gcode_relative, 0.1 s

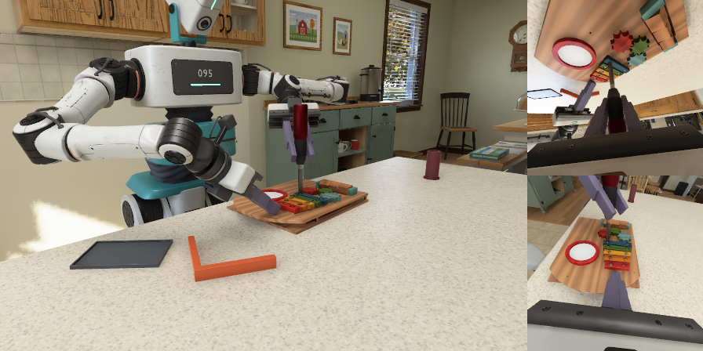R 526 -87 40, 2 77 -64, 100 -2 0, 0. L 507 25 137, 66 -48 -58, 59 81 0, 29. Base. Camera 1026 -543 283, -73 63 -25, 66 75 -2

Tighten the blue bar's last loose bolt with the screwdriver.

T1 G91 G1 X0.0 Y0.0 Z0.0 A0.0 B0.0 C0.0 S1.0
T2 G91 G1 X0.0 Y0.0 Z0.0 A0.0 B0.0 C0.0 S0.0
